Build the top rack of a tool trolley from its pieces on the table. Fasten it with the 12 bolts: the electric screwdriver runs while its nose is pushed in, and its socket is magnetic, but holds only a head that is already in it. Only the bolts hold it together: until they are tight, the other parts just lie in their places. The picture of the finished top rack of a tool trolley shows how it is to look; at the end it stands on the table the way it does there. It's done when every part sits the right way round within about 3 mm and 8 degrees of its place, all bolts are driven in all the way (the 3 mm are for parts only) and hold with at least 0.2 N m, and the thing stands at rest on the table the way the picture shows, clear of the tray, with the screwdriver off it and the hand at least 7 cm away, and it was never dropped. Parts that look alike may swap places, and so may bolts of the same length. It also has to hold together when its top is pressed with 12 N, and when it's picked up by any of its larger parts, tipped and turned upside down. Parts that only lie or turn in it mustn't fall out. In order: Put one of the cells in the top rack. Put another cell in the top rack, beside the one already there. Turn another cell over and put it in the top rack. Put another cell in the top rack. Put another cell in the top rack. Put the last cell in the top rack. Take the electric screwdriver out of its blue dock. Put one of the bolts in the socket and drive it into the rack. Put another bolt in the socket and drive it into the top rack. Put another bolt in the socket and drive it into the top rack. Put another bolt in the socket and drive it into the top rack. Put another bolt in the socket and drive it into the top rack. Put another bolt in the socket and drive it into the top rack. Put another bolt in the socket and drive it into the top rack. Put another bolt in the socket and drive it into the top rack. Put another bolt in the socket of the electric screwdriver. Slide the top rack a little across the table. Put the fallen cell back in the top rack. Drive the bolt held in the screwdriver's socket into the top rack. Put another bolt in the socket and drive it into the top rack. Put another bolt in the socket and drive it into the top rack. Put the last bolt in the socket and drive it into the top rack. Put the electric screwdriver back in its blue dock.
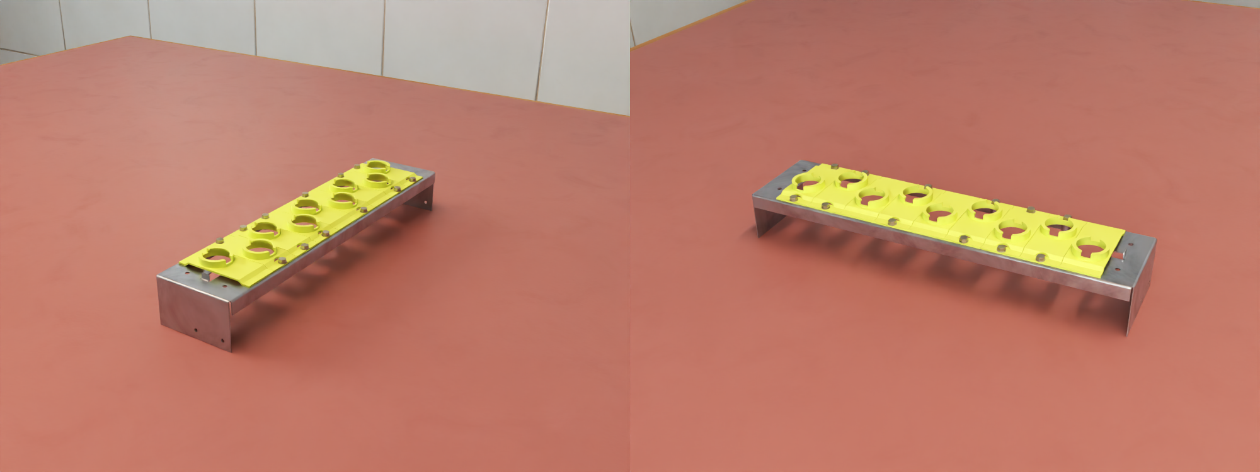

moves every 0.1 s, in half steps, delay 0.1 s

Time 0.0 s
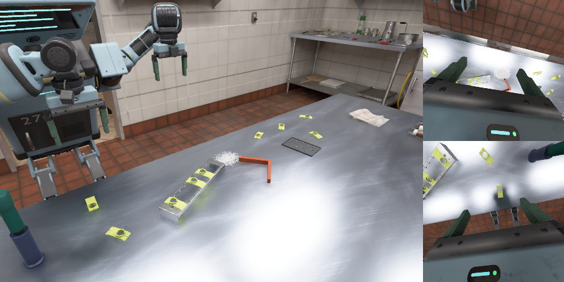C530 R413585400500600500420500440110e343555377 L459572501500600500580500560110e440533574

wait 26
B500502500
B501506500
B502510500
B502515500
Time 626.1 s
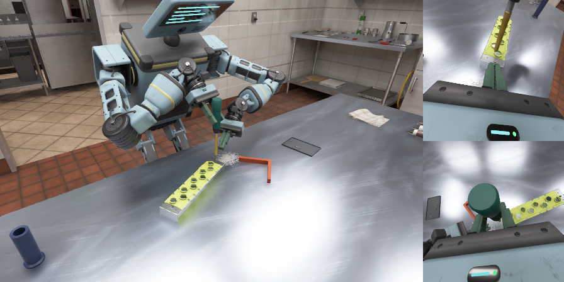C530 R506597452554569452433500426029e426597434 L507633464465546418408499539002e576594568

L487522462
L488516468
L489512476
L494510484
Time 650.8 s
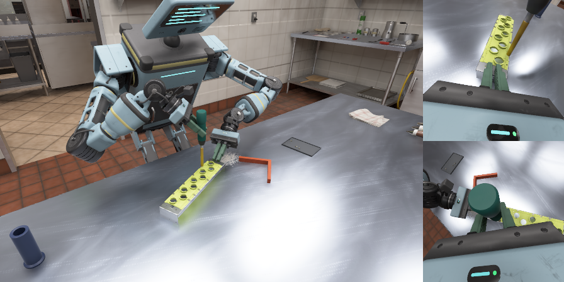C530 R494605446572569497495500400029e393612435 L503639454465545418408500539007e571601557

hold
R501508498
hold
R501508498
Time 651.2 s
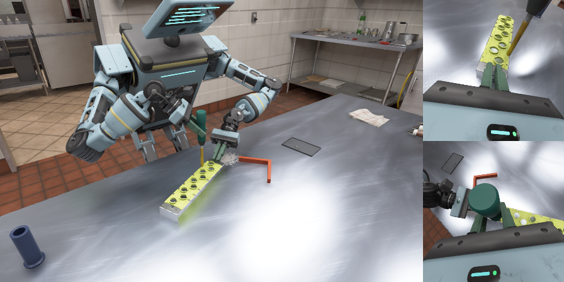C530 R493605446572569497495500400029e392612435 L503639454465545418408500539007e571601557

hold
R500508500
hold
R502510501
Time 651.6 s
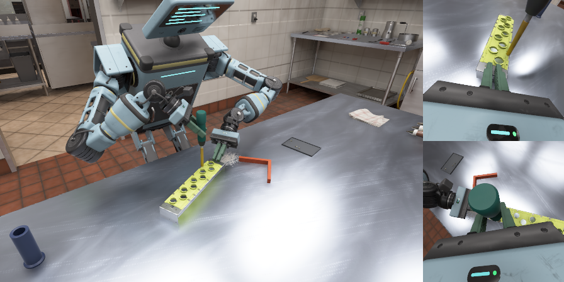C530 R493605446572569496495500400029e392612435 L503639454465545418408500539007e571601557

hold
R502506497
hold
R501508498
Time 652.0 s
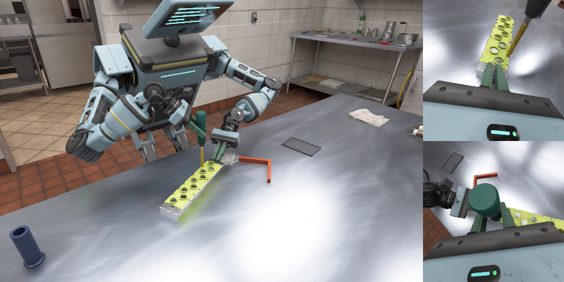C530 R493606446573569497495500400029e392613436 L503639454465545418408500539007e571601557

hold
R500508500
hold
R503508499
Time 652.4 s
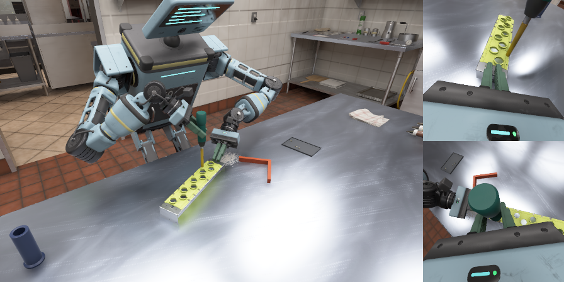C530 R493606446572569496495500400029e392613436 L503639454465545418408500539007e571601557

R501508498
hold
R499510497
hold
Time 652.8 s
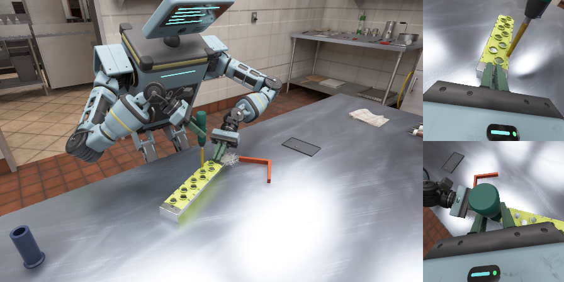C530 R494606446573568498497500400029e392613436 L503639454465545418408500539007e571601557

hold
R500512500
R501510498
hold
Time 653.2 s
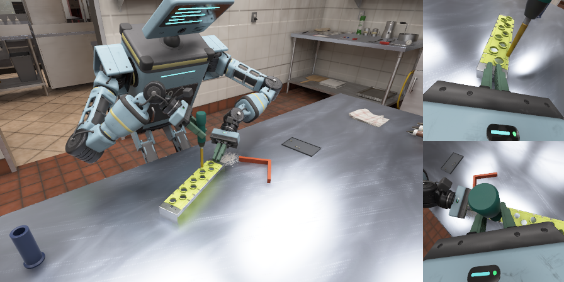C530 R494606446573569497495500400030e392613436 L503639454465545418408500539007e571601557

R500508500
R500510500
hold
hold
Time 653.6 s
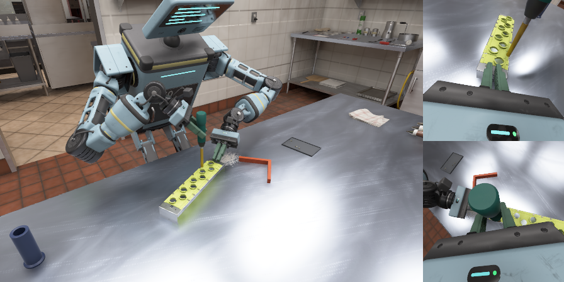C530 R494606446573569497495500400030e392613436 L503639454465545418408500539007e571601557

hold
hold
hold
hold
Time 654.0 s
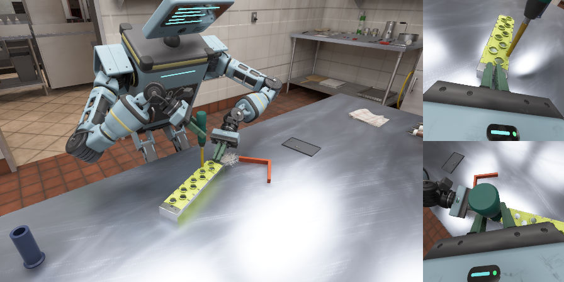C530 R494606446573568497496500400030e392613436 L503639454465545418408500539007e571601557

hold
hold
hold
hold
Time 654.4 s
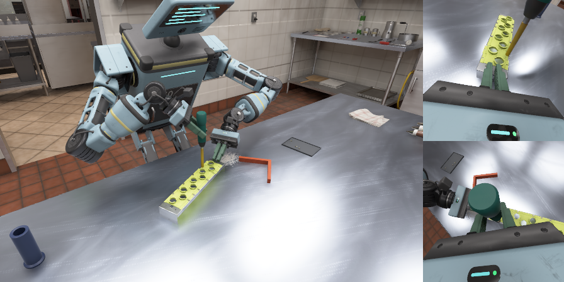C530 R494606446573568497497499400030e392613436 L503639454465545418408500539007e571601557

hold
hold
hold
hold
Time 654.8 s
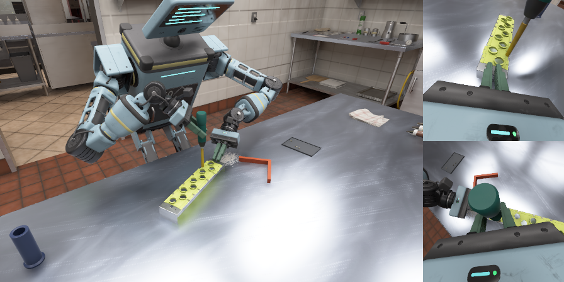C530 R494606446573568497496499400030e391613436 L503639454465545418408500539007e571601557

hold
hold
hold
hold
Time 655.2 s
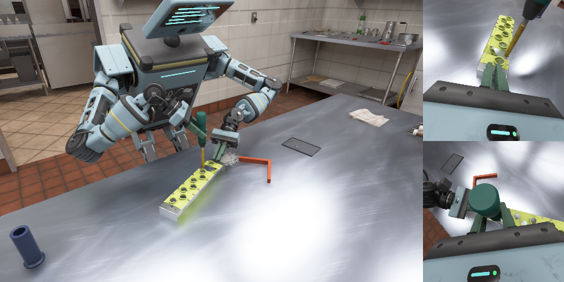C530 R494606446573568496495500400030e391613436 L503639454465545418408500539007e571601557

hold
hold
hold
hold
hold
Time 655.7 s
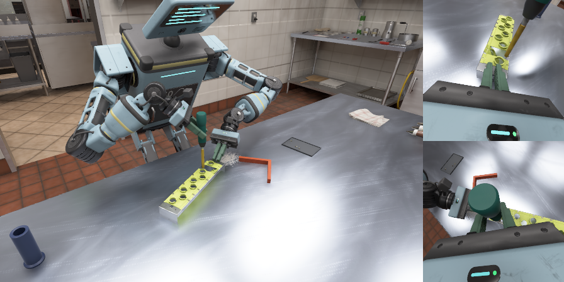C530 R494606446573568496495500400030e391613436 L503639454465545418408500539007e571601557

R497510501
hold
hold
hold
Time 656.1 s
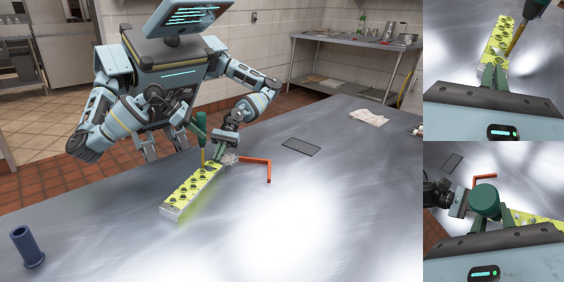C530 R494607446573568496495499400030e391613436 L503639454465545418408500539007e571601557

R501510503
hold
hold
hold
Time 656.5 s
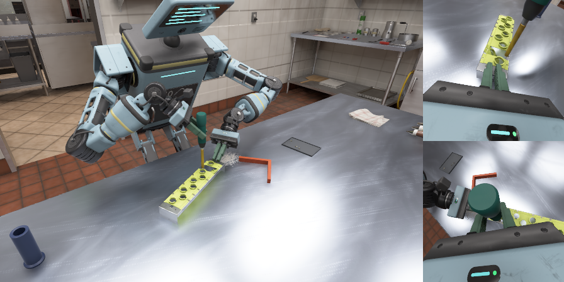C530 R494607446573568496495499400030e391613436 L503639454465545418408500539007e571601557

hold
hold
hold
hold
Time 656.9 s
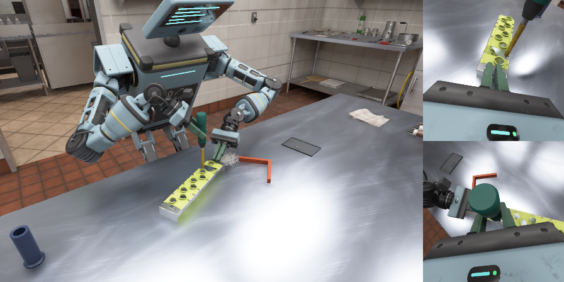C530 R494607446573568496495499400030e391613436 L503639454465545418408500539007e571601557

hold
hold
hold
hold
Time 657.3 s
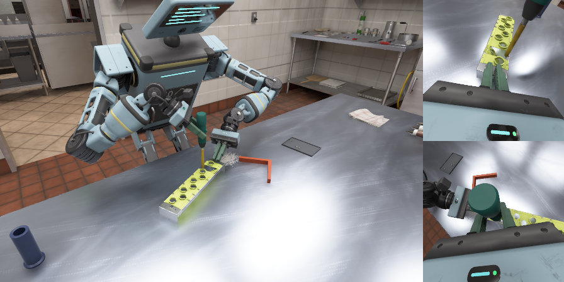C530 R494607446573568496495499400030e391613436 L503639454465545418408500539007e571601557

hold
hold
R499510502
hold
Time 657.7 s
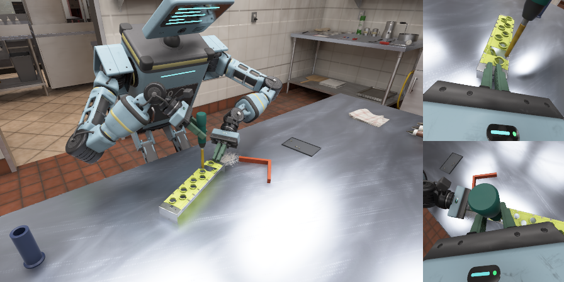C530 R494607446573568496495499400030e391613436 L503639454465545418408500539007e571601557

hold
hold
hold
hold
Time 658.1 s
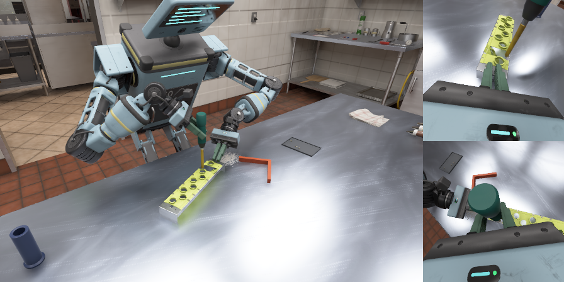C530 R494607446573568496495499400030e391613436 L503639454465545418408500539007e571601557

R499510502
hold
hold
hold
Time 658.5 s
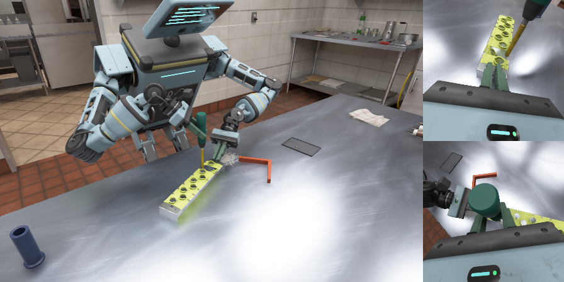C530 R494607446573568496495499400030e391613436 L503639454465545418408500539007e571601557

hold
hold
hold
hold
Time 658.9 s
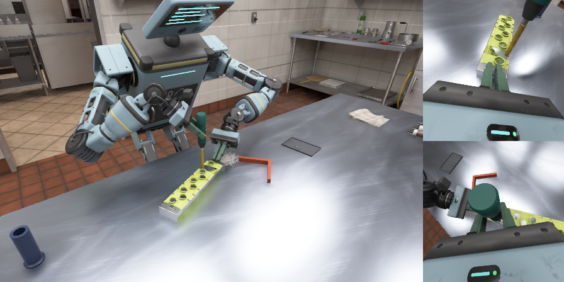C530 R494607446573568496495499400030e391613436 L503639454465545418408500539007e571601557

hold
hold
hold
R499510502
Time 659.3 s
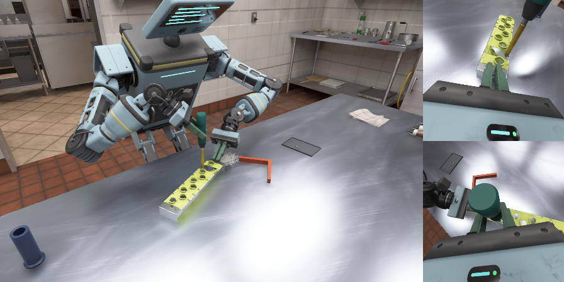C530 R494607446573568496495499400030e391613436 L503639454465545418408500539007e571601557

hold
hold
hold
hold
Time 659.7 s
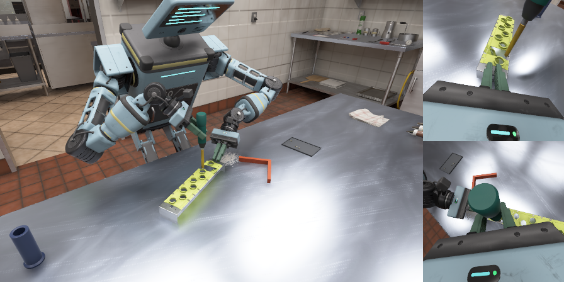C530 R494607446573568496495499400030e391613436 L503639454465545418408500539007e571601557

hold
hold
R499512502
hold
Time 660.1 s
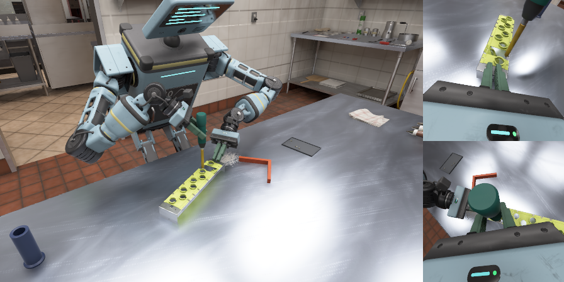C530 R494607446573568496495499400030e391613436 L503639454465545418408500539007e571601557

hold
R499510502
hold
hold
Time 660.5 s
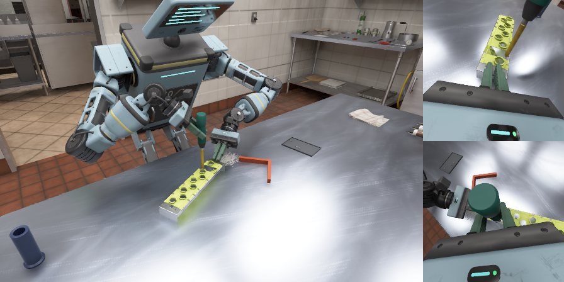C530 R494607446573568496495499400030e391613436 L503639454465545418408500539007e571601557

hold
hold
hold
hold
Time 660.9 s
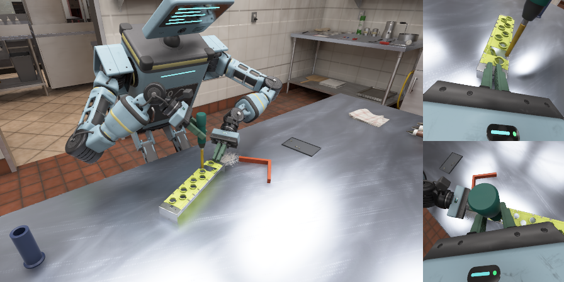C530 R494607446573568496495499400030e391613436 L503639454465545418408500539007e571601557

hold
hold
hold
hold
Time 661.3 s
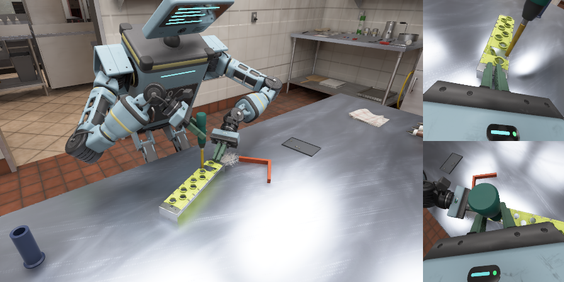C530 R494607446573568496495499400030e391613436 L503639454465545418408500539007e571601557

hold
hold
hold
R498508503
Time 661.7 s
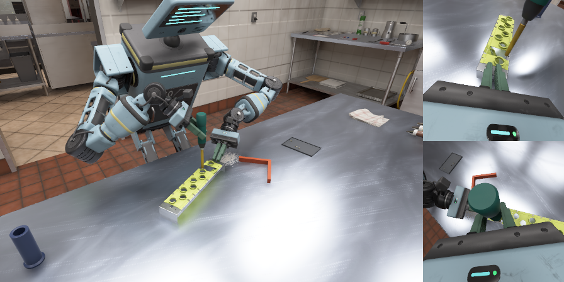C530 R494607446573568495495499400030e391613436 L503639454465545418408500539007e571601557

R499504502
R499502502
R499502502
R498502503
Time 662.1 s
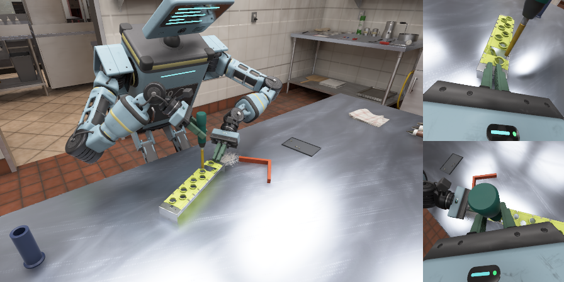C530 R494606446573568496495499400030e391613436 L503639454465545418408500539007e571601557

hold
hold
hold
hold
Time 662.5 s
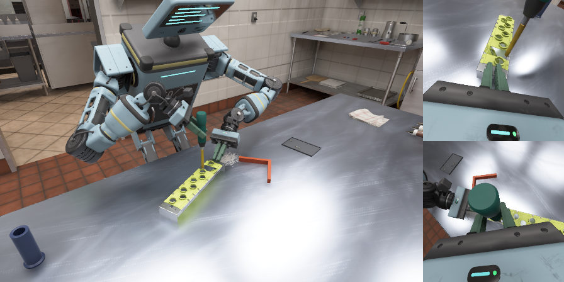C530 R494606446573568495495499400030e392613436 L503639454465545418408500539007e571601557

hold
hold
hold
hold
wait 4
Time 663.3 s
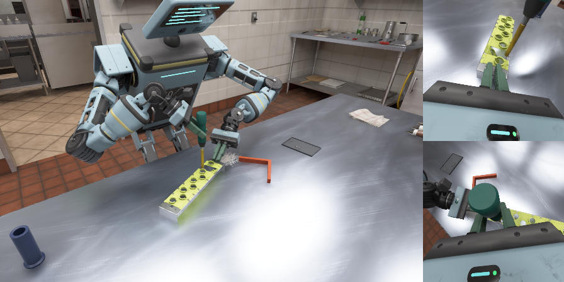C530 R494606446573568495495499400030e392613436 L503639454465545418408500539007e571601557

hold
hold
hold
hold
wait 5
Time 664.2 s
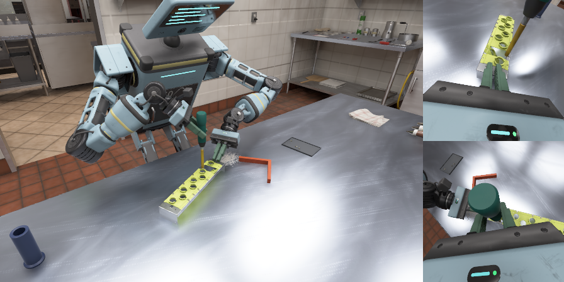C530 R494606446573568495495499400030e392613436 L503639454465545418408500539007e571601557

hold
hold
hold
hold
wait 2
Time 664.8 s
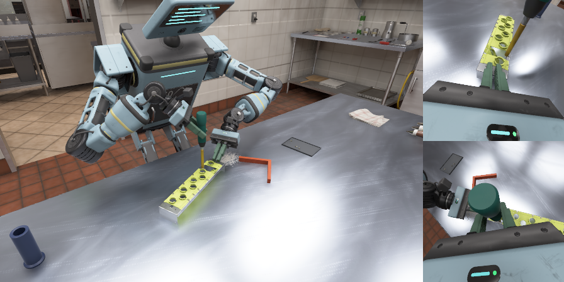C530 R494606446573568495495499400030e392613436 L503639454465545418408500539007e571601557

hold
hold
hold
hold
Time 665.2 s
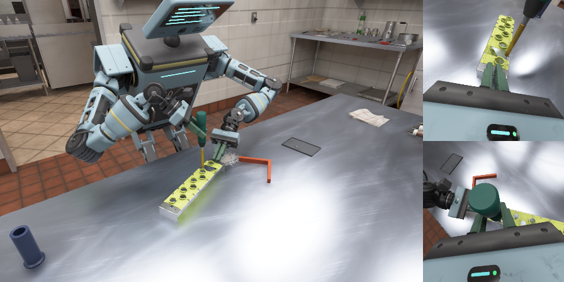C530 R494606446573568495495499400030e392613436 L503639454465545418408500539007e571601557

hold
hold
hold
hold
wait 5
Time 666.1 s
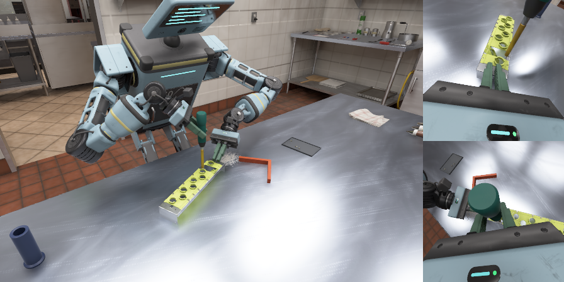C530 R494606446573568495495499400030e392613436 L503639454465545418408500539007e571601557

hold
hold
hold
hold
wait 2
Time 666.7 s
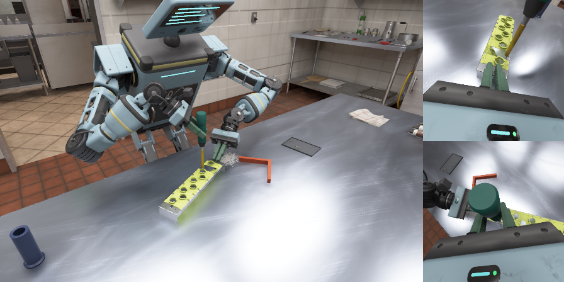C530 R494606446573568495495499400030e392613436 L503639454465545418408500539007e571601557

hold
hold
hold
hold
hold
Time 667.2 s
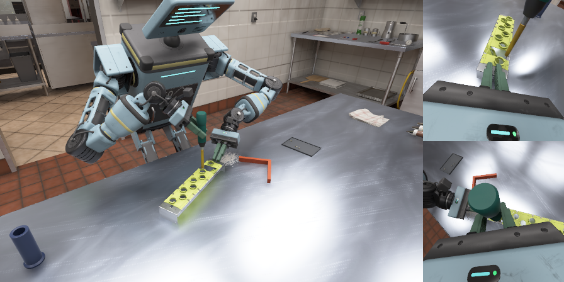C530 R494606446573568495495499400030e392613436 L503639454465545418408500539007e571601557

hold
hold
hold
hold
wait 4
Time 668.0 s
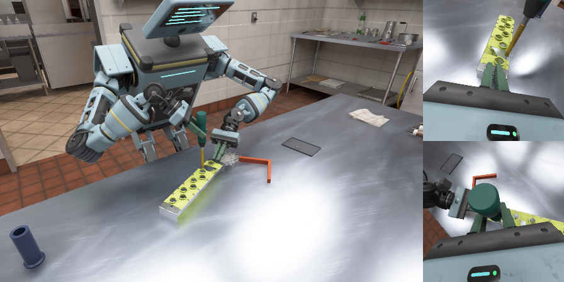C530 R494606446573568495495499400030e392613436 L503639454465545418408500539007e571601557

hold
hold
hold
hold
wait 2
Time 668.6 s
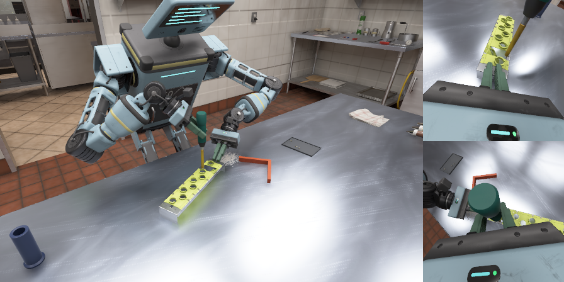C530 R494606446573568495495499400030e392613436 L503639454465545418408500539007e571601557

hold
hold
hold
hold
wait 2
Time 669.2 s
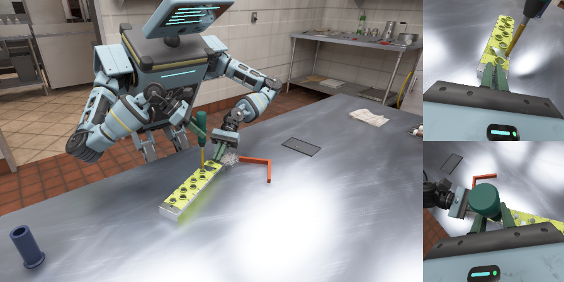C530 R494606446573568495495499400030e392613436 L503639454465545418408500539007e571601557

hold
hold
R499502502
R499498502
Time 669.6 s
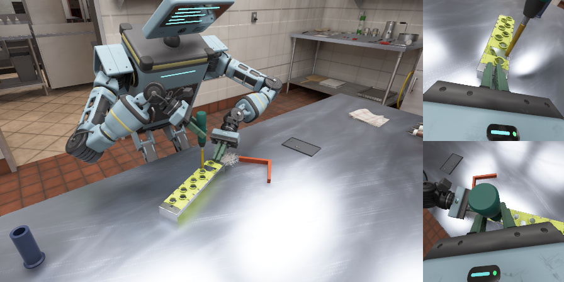C530 R494606446573568495495499400030e392613436 L503639454465545418408500539007e571601557

R498494503
R498490503
R498488503
R496486502
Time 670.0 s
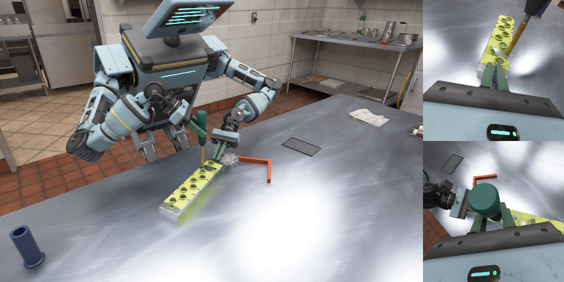C530 R494605446573568496495499400030e392613436 L503639454465545418408500539007e571601557

R497482501
R501482498
R501486498
R500490500
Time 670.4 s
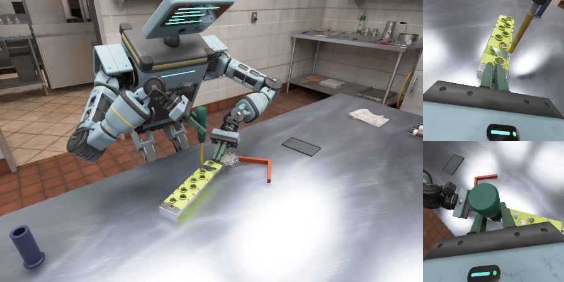C530 R494602446572569497495500400030e394610434 L503639454465545418408500539007e571601557

hold
hold
hold
hold
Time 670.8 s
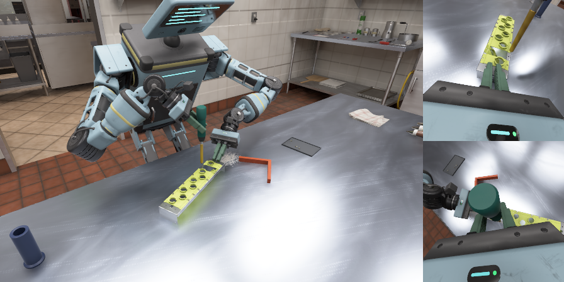C530 R494601446572569497495500400030e394610434 L503639454465545418408500539007e571601557

hold
hold
hold
hold
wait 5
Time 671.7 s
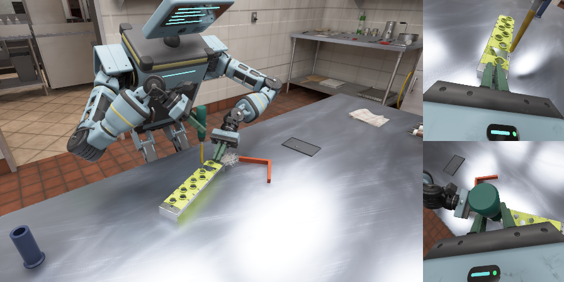C530 R494601446572569497495500400030e394610434 L503639454465545418408500539007e571601557

hold
hold
hold
hold
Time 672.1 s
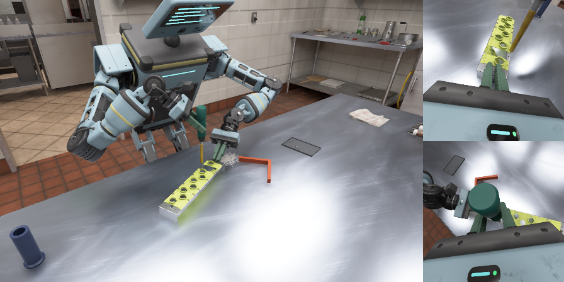C530 R494601446572569497495500400030e394610434 L503639454465545418408500539007e571601557

hold
hold
hold
hold
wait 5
